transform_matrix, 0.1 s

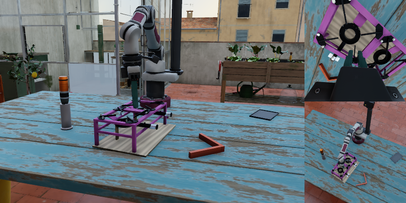R 501 54 137, -6 4 -100, -91 -41 3, 13. Camera 1343 339 364, -94 -25 -24, -26 97 1
matrix: 0.409 -0.911 -0.056 0.501 -0.910 -0.411 0.044 0.054 -0.064 0.033 -0.997 0.137; gripper: 0.013

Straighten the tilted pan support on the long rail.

matrix: 0.409 -0.911 -0.056 0.501 -0.910 -0.411 0.045 0.054 -0.064 0.033 -0.997 0.136
